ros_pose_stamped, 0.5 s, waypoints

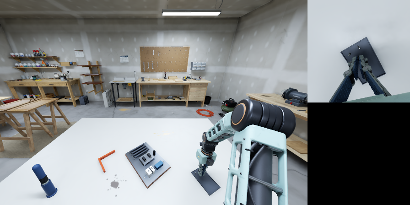R 470 -182 39, 0 0 -100, 18 -98 0, 6. Base. Camera 13 135 721, 93 0 -37, 0 -100 0
pose: {position: {x: 0.4695, y: -0.1816, z: 0.0386}, orientation: {x: 0.996, y: 0.089, z: -0.002, w: 0.001}}
gripper: {position: 0.0060}
base: {forward: 0.0000, left: 0.0000, turn_left: 0.000}

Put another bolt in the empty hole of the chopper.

pose: {position: {x: 0.4682, y: -0.1838, z: 0.0386}, orientation: {x: 0.964, y: 0.266, z: -0.002, w: 0.001}}
gripper: {position: 0.0000}
base: {forward: 0.0003, left: -0.0002, turn_left: 0.000}
